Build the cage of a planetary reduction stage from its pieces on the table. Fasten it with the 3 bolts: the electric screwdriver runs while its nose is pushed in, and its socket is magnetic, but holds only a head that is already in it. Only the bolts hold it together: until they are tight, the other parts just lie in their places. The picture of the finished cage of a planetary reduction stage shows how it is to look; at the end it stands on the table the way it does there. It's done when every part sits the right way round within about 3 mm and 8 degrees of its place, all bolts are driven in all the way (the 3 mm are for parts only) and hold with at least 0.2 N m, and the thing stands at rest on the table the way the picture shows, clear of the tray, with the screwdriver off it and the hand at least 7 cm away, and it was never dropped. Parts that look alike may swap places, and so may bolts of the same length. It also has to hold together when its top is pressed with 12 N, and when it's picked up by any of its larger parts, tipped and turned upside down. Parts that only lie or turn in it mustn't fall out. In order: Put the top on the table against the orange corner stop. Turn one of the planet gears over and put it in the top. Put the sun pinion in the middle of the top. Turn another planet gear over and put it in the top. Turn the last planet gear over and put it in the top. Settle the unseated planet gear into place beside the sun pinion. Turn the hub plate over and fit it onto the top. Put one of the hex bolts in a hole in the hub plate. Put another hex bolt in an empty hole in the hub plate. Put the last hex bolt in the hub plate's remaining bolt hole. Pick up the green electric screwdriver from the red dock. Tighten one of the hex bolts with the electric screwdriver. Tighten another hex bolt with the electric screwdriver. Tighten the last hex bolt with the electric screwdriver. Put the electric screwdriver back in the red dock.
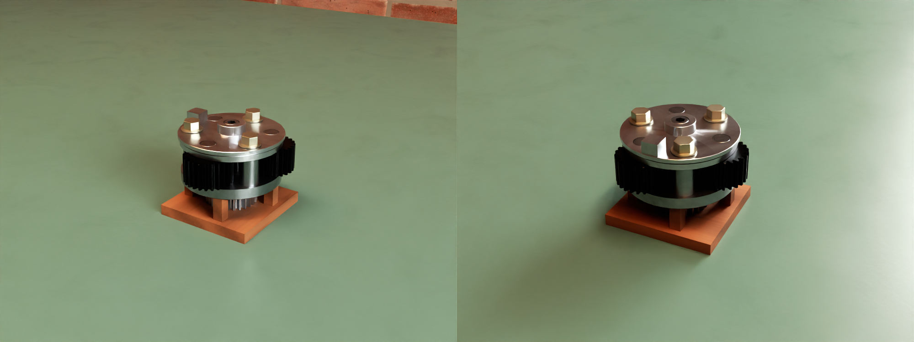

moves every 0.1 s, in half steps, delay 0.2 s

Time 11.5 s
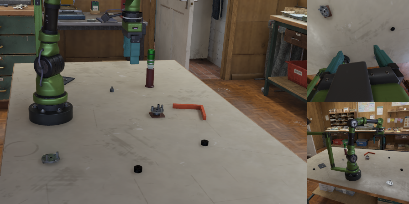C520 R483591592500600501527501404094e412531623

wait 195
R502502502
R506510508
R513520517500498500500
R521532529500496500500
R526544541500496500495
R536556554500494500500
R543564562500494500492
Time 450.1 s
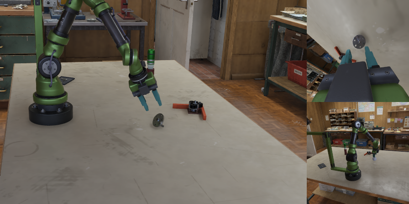C520 R505641615546584528413549494038e434536628

R494496496498476460500
R492498494496478462500
R490504496496480466500
R492512494497484470497
R494524496497488478500e547526482
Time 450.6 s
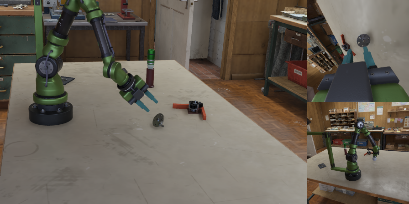C520 R503640613566565539439576477035e436537621

R496536498499494486500
R498538500498496492500
R498532500
R498518500500500500500
hold
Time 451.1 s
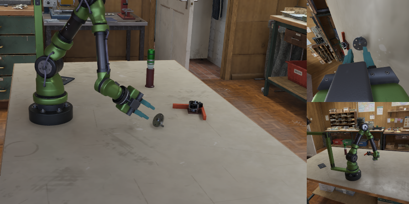C520 R502648613571557542450582472032e446543617

hold
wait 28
R504504504500498500500
R512510509500496500500
R519516513500494500500
R523520517498492500500
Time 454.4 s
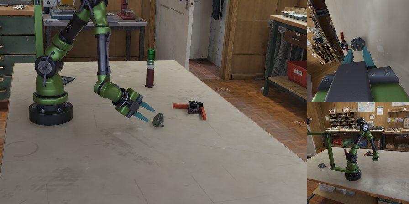C520 R502649613571557542450582472032e449545617

R523518517498492498500
R517516513
R514514509
R512510507
R510508506
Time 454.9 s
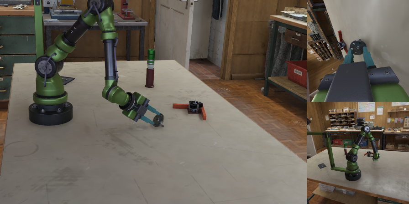C520 R508654617569557545453582469032e454550617

hold
R502502502
hold
R500500500500500500468
hold
hold
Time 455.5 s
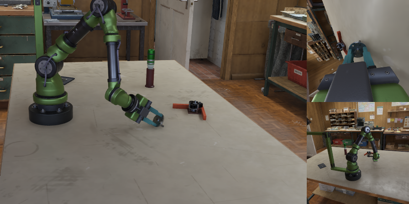C520 R510656618569557545453582469032e456551618

hold
hold
hold
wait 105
R500492500
R502480500
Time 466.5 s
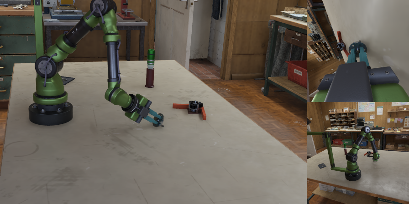C520 R510656618569557545453582469014e456551618

R512466507498502506500
R525456515495504514500
R543458528495506524500
R556468539492510534500
R560478545490514538500e485492561
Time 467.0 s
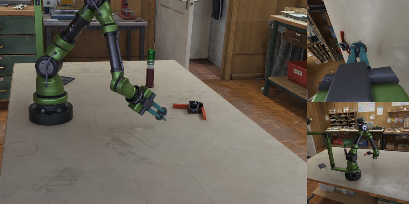C520 R513648620565563543446578468014e450546622

R556482545490518538500
R554488547490520540500
R558488547490522540500
R558488549488524540500
R558488551486526539500e542564582
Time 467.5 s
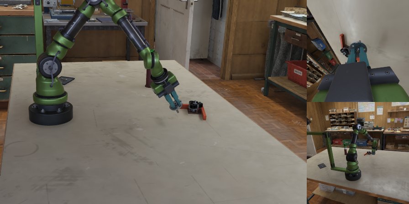C520 R530643634540587528416548473014e449546642

R556486555484528537500
R552486554484528535500
R548486554485526531500
R542492548485522525500
R536496544487518519500
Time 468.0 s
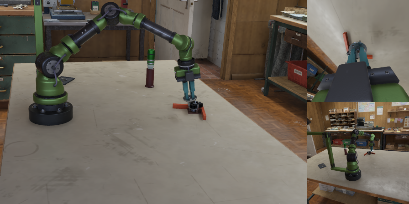C520 R543640647514598510402515489014e460562656

R527502531491512514500
R515506519496506508500
R508506508
hold
R502498502502500500500
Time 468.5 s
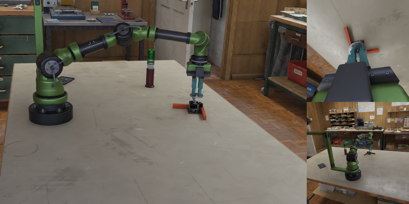C520 R550641655500600499400500500014e472582654

hold
hold
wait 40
R500504504
R499516520500498500500
R496528536500496500500
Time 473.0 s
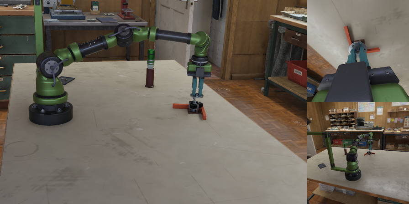C520 R550641656500600500400500500014e472582654

R496528536500496500500
R497516520
hold
R500498500500500500500
hold
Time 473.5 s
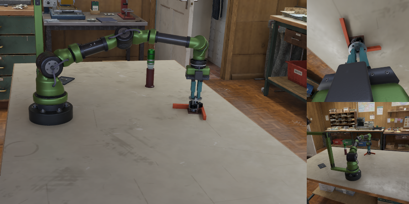C520 R550646662500600500400500497014e472585657

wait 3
R500500500
R500502500
R500504502
R500506502502498502500
hold
R498504500504502500500
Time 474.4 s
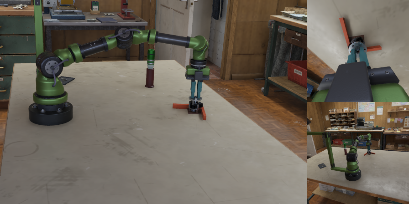C520 R550646662500600500400500497014e472585657

R498502498502504496500
R498502498500504496500
R500502498498500496500
R502502498494496498500
R504502498494494500500
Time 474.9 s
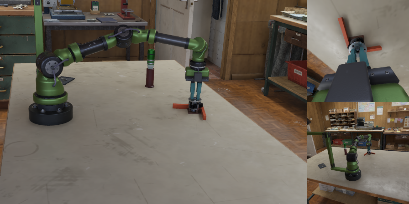C520 R550647662501600502400501499014e471583658

R504504500494498502500
R504504502496504502500
R500504504498506504500
R498504504502504504500
R498506504506500504500
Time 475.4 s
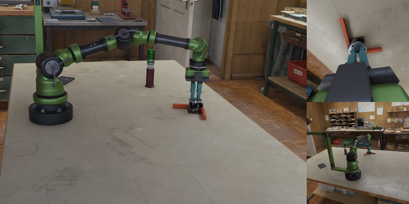C520 R550648662500600497400500497014e472586658

R496506500508496502500
R496508498506498500500
R498508498504502498500
R500508498504506498500
R502508498502506496500
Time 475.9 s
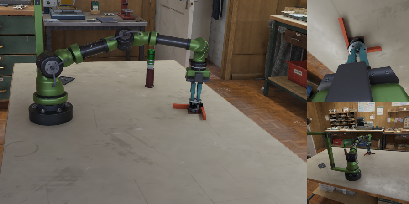C520 R550648662499600501400499497014e473586656

R502508500498502496500
R502502504494498496500
R500500504494496498500
R498502504496498500500
R498504502496502502500
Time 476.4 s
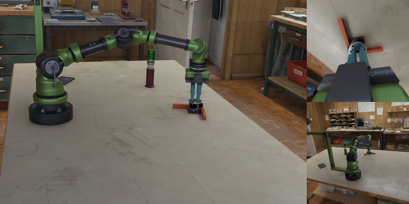C520 R550649662502600501400502499014e472585658

R498504500498506504500
R498504496500504506500
R498506496504500506500
R500506496506496506500
R500506498506496504500
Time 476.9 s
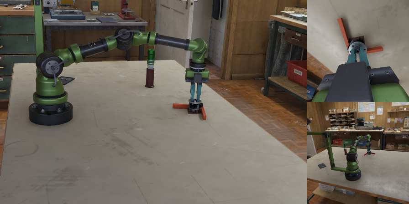C520 R550649662500600498400500501014e472586658

R502504500504500500500
R500506502504504496500
R500506502502504494500
R498506502498502494500
R496506502496498496500
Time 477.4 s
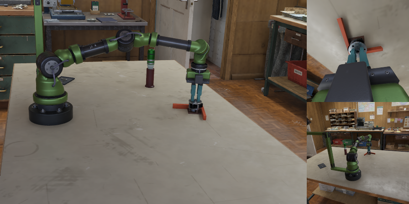C520 R550650662499600502400499500014e473587656

R496506500496496498500
R498506500498498502500
R498506500498500504500
R500506500500500504500
R500506500502502504500
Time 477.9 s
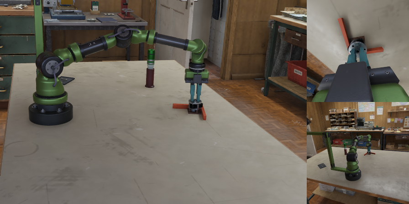C520 R550650662502600500400502499014e471584659

hold
hold
hold
hold
Re505478470
hold
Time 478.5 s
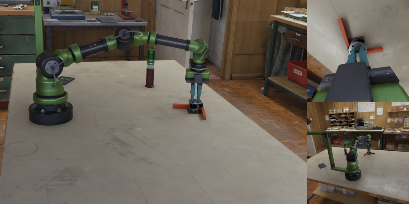C520 R550650662500600500400500500014e472586657

hold
hold
R498508502504500502500
R498506502
R496506500504496500500
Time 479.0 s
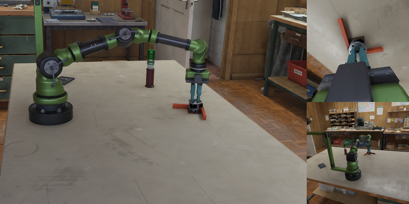C520 R550650662500600500400500500014e473583653

R496506500504496498500
R496506498500502496500
R498506498496506498500
R500506498494504500500
R502506500494502502500
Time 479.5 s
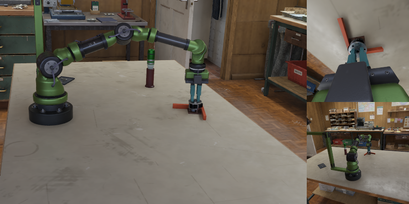C520 R550650662503600502400503500014e472581654

R502506502496498504500
R500504504498494506500
R498504504500498506500
R496504504504502504500
R496504502506504502500
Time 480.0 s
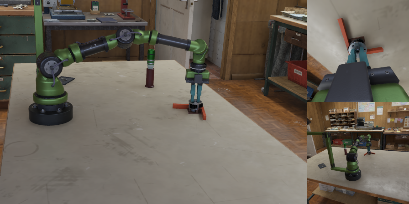C520 R550650662499600497400499499014e474585654

R494504500508504502500
R496504498506498500500
R498502496504494498500
R502502498502496496500
R504504500498500496500
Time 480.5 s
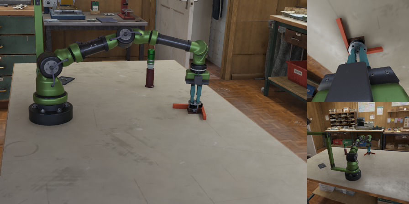C520 R550651662499600502400499500014e473584653

R502504500496502496500
R502504502496504498500
R502504502498502500500
R500504500498500502500
R500504500500498502500
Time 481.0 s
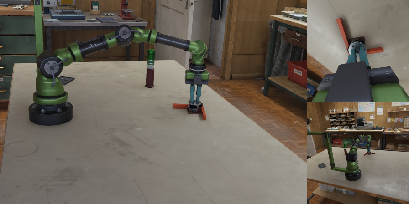C520 R550651662501600500400501500014e472582654

hold
hold
hold
Re502496490
hold
hold
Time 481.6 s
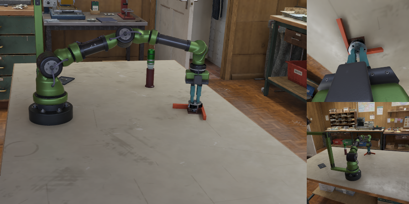C520 R550651662500600500400500500014e473583654

R500504500500500500515
R500504500500500500508
hold
hold
hold
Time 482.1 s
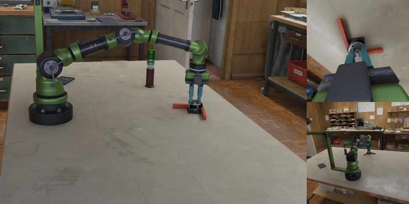C520 R550651662500600500400500500029e473582653

hold
R500500502
R500492502
R500480500
R500468500
R500464500
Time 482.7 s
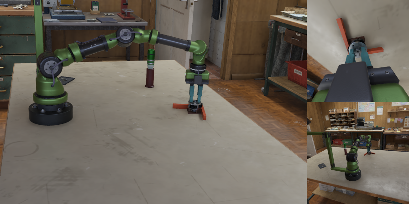C520 R550650662500600500400500500022e473583652

R500468500
R500478500
hold
hold
hold
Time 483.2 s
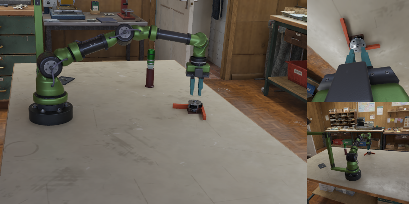C520 R550643662500600500400500500022e473581652

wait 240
R498500504
R491500514502496502500
R483500529504492502500
R470500547504486504500
R457500562506480506503
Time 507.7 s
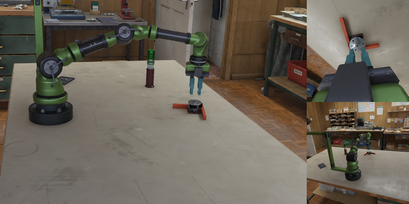C520 R549642663499600500400499499022e472580652

R444500576508476508500
R434502585508474508500
R428504587510472508500
R426504583512472511495
R422502577512472511500
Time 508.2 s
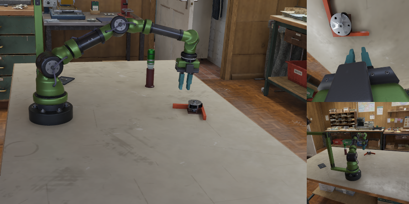C520 R537643680493600505402495480025e466573660

R417502574512472509494
R411502570512472509500
R409500566514472509500
R405500564516470507500
R401500560516470507500
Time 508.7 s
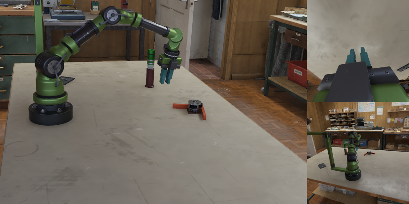C520 R515643701483598513411491455019e456565665

R399500557514470507500
R401500556512468507503
R401500556512468509500
R403500556510468510500
R404500552507466512500
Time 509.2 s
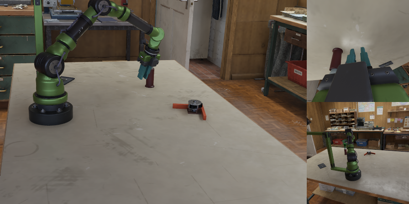C520 R489643717473594519428494430019e446556667

R402502548507466512503
R400502545505466512503
R400502545503466512503
R400502545503466514495
R400500545501466516500
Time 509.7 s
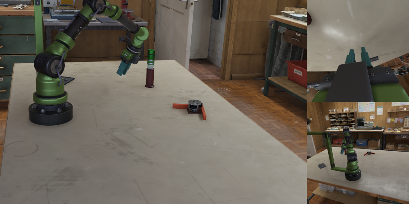C520 R462644731458589515454493411022e440556671

R400500539499466516500
R398502533501468516504
R395502529501468518500
R393500527503466520500
R393500523505466520500
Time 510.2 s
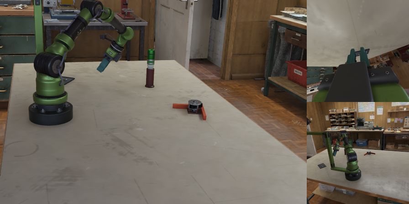C520 R432644743442581499488490401017e436563682

R395504519507468520500
R399512513507470520500
R412520508507474518500
R432532503505482514500
R456540500504488510500
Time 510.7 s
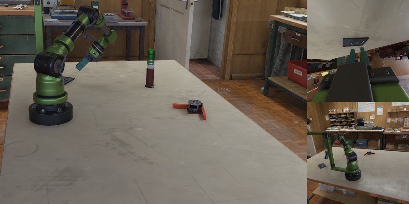C520 R407645748431571485517495402017e432570689

R480534499
R496524500
hold
hold
hold
